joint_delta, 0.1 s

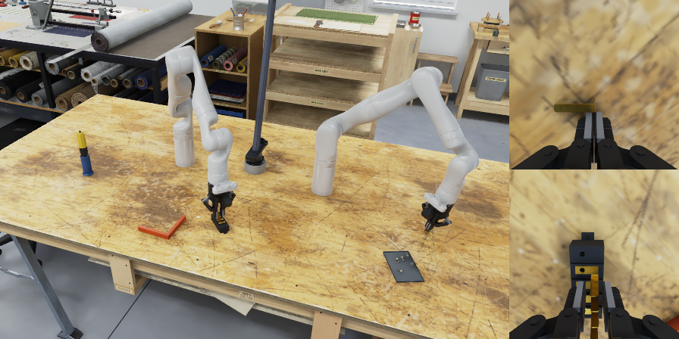R joints 31 44 -15 89 13 50 -6, 454 4 75, -1 0 -100, 71 -71 -1, 16. L joints -81 49 -16 92 19 52 94, 189 776 29, -11 -13 -99, -61 -77 17, 1. Camera 1671 512 1078, -81 -25 -53, -31 95 3

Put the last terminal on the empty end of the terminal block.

R499500500500500499500501 L500500500500500499500499
